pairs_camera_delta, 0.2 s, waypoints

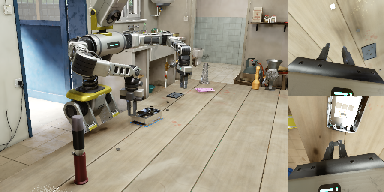R -60 84 1395, -1 96 28, 97 7 -22, 17. L 235 -63 1686, 0 96 28, -31 -26 91, 40. Base. Camera 553, 1 -96 -29

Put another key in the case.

R: position x=+55 y=-14 z=+61 rotation rx=-0.2 ry=+18.4 rz=+5.2 grip=-10 | L: position x=+0 y=+0 z=+0 rotation rx=+0.0 ry=+0.4 rz=+0.2 | base forward=+0 left=+0 turn_left=+0.0
